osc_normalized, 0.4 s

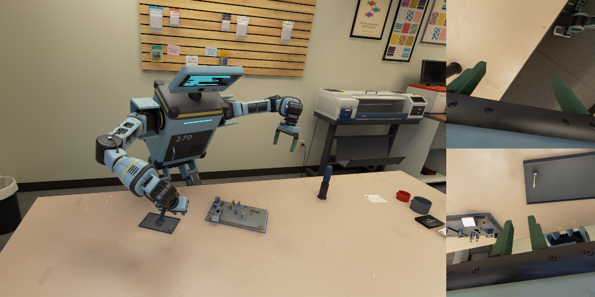R 516 -281 76, -38 48 -79, -69 -72 -11, 25. L 450 377 230, 1 -17 -99, -100 -1 0, 110. Base. Camera 1310 -683 731, -74 56 -38, 58 81 7

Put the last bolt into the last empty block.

[0.002, -0.262, -0.181, 0.140, 0.115, -0.090, 0.54, 0.000, 0.000, 0.000, 0.000, 0.000, 0.000, -1.00, 0.000, 0.000, 0.000]
